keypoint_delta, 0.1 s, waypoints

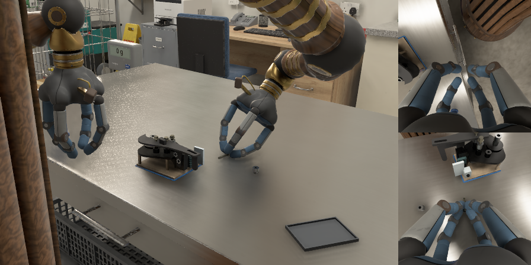R 85 465 1041, -58 72 -39, 3 49 87, 8, tips 0 -10 179, 10 2 179, 2 17 179, -17 -2 178. L -264 381 858, 0 100 0, -18 0 -98, 29, tips 0 24 179, 24 0 179, 0 -24 179, -23 1 179. Base. Camera 488, 0 37 93, 100 -1 0

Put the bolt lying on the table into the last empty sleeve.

R500487500502505506501497493t500502499i496498498m498498499r501502499 L500500500500500504499500496t500500500i500500500m500500500r500500500 B500500500
